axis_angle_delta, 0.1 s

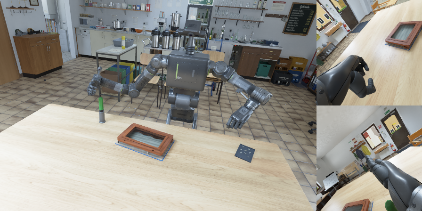R 332 -529 272, 46 87 -17, 88 -41 25, 0, tips 64 96 79, 23 81 105, 5 84 111, -13 78 105, -32 68 91. L 432 308 226, -12 -13 -98, -78 63 1, 13, tips 17 -27 106, 18 -67 107, 7 -44 74, -10 -40 66, -21 -39 59. Base. Camera 1392 79 779, -87 -17 -45, -23 97 7

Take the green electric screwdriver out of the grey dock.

right position: -0.2 -5.2 -1.6; rotation: 0.87 -0.48 -0.07 7.2; thumb: 0.1 -0.1 0.0; index: 0.0 0.0 -0.1; middle: 0.0 0.0 0.0; ring: 0.0 -0.1 0.0; little: 0.0 0.0 0.0
left position: 0.0 0.0 0.0; rotation: -0.10 0.99 0.07 0.1; thumb: 0.0 0.0 0.0; index: 0.0 0.0 0.0; middle: 0.0 0.0 0.0; ring: 0.0 0.0 -0.1; little: 0.0 0.0 0.0
base: 0.0 0.0 0.0
